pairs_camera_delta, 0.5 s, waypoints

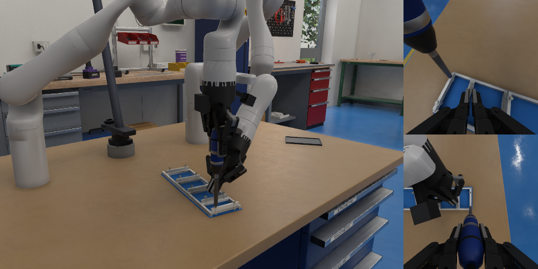R 37 22 779, -1 96 26, 48 24 -85, 31. L 35 132 881, -45 85 -29, -75 -18 64, 4. Camera 408, 1 -96 -26

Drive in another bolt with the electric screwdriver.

R: position x=+0 y=+4 z=+1 rotation rx=-0.3 ry=+0.1 rz=+0.0 grip=-31 | L: grip=+3
